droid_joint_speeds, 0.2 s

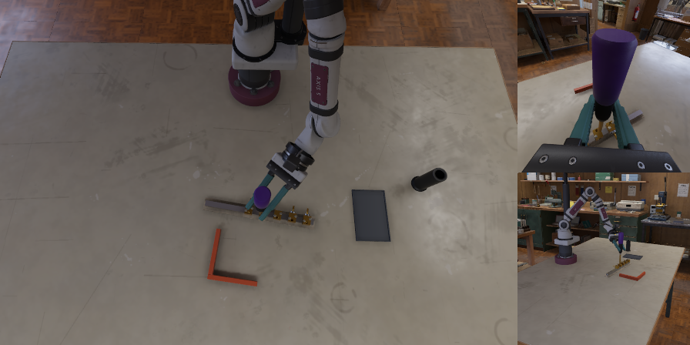R joints -27 33 124 -116 62 -43, 451 12 155, 66 -55 -51, -64 -77 0, 29. Camera 559 9 781, -30 1 -95, -1 100 1

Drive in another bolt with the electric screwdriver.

[0.00, -0.01, 0.00, 0.02, 0.00, -0.02, 1.00]
